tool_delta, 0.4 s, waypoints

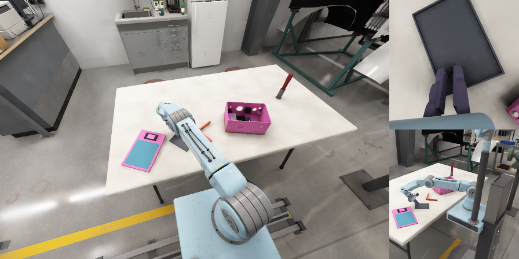R -114 784 589, 45 75 -50, -74 0 -67, 11. Base. Camera 1566, 0 78 63, 100 0 0

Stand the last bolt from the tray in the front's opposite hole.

R497500504
